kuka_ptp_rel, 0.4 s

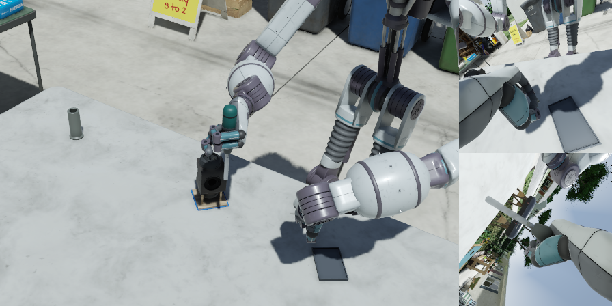R joints 37 17 -44 101 -20 -27 -39, 797 48 326, 98 -18 1, 18 98 4, 0, tips 48 76 129, 29 48 84, 7 47 83. L joints 58 44 -65 74 101 -87 -99, 602 278 66, -7 4 -100, 53 85 0, 0, tips 25 -51 133, 28 -66 135, 9 -56 79. Torso joints 564. Base. Camera 1482 913 1112, -54 -59 -60, -76 64 5

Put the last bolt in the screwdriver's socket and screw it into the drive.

R: PTP_REL {A1 -0.05, A2 0.04, A3 0.03, A4 0.01, A5 0.01, A6 0.05, A7 0.03}
L: PTP_REL {A1 -0.08, A2 -0.39, A3 0.75, A4 -0.93, A5 2.33, A6 5.08, A7 14.02}
